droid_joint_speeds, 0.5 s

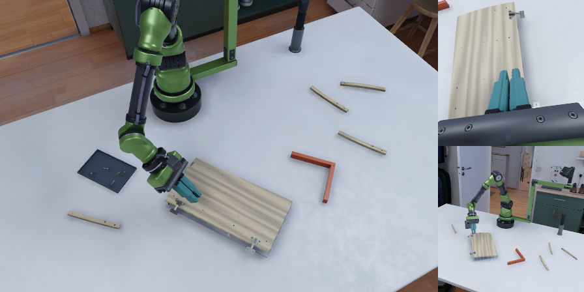R joints 14 25 -25 123 61 64 27, 399 -111 95, 57 43 -71, 61 -79 1, 6. Camera 854 -260 967, -53 26 -81, 45 90 0

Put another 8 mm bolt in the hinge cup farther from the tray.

[0.15, 0.57, 0.48, -0.63, -0.04, 0.69, -0.49, 1.00]
